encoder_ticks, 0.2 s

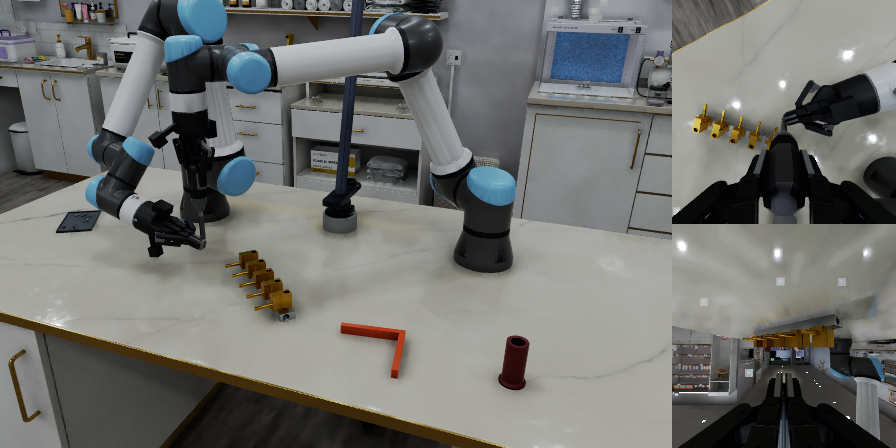R joints -24 9 139 97 30 34, 419 -207 98, 0 95 -31, -100 0 0, 3. L joints 48 28 66 95 90 25, 421 -185 263, 0 1 -100, -40 -91 -1, 34. Camera 1453 545 674, -86 -33 -39, -36 93 1
1771,2147,3634,3147,2389,2439,3,2598,2371,2804,3125,3076,2327,34

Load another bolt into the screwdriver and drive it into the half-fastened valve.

1771,2147,3634,3144,2388,2438,0,2595,2369,2809,3130,3069,2289,0
